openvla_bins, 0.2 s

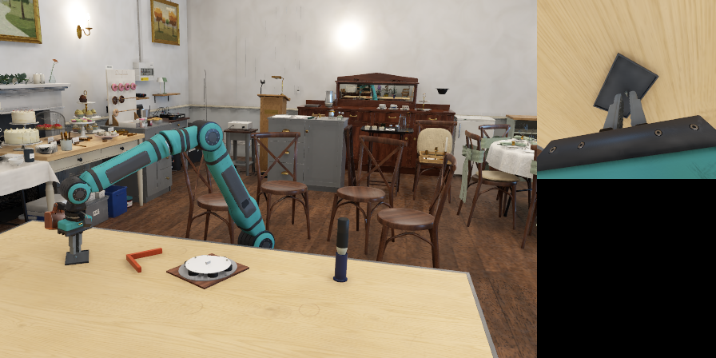R -693 254 1662, -11 96 27, -47 19 -86, 12. Base. Camera 671, 2 -97 -23

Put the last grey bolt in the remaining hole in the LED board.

129 123 126 141 123 150 29 128 128 128
